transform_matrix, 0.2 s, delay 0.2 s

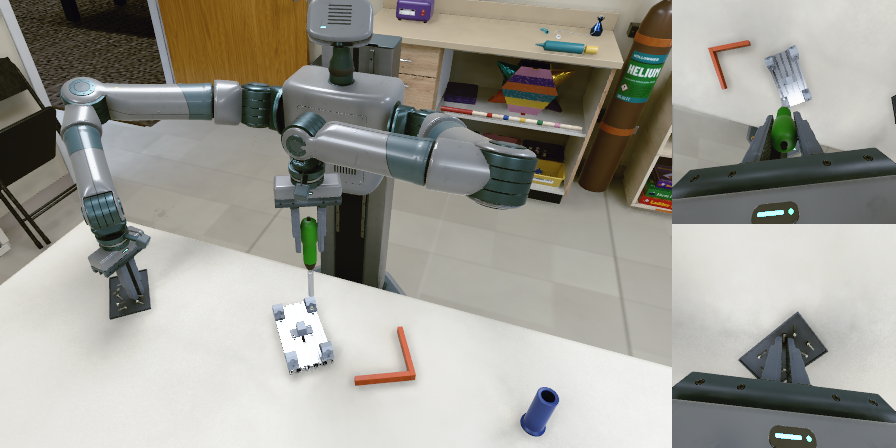R 556 -372 19, 0 1 -100, 99 -11 0, 8. L 459 74 237, 0 0 -100, 43 -90 0, 36. Base. Camera 1135 379 889, -73 -27 -63, -35 94 1
right matrix: 0.107 0.994 -0.003 0.556 0.994 -0.107 0.009 -0.372 0.009 -0.004 -1.000 0.019; gripper: 0.008
left matrix: 0.904 0.428 0.001 0.459 0.428 -0.904 -0.003 0.074 0.000 0.003 -1.000 0.237; gripper: 0.036
base: 0.000 0.000 0.000

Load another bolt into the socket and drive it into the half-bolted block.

right matrix: 0.107 0.994 -0.002 0.556 0.994 -0.106 0.009 -0.372 0.009 -0.003 -1.000 0.015; gripper: 0.009
left matrix: 0.904 0.428 0.000 0.459 0.428 -0.904 -0.006 0.074 -0.002 0.005 -1.000 0.238; gripper: 0.026
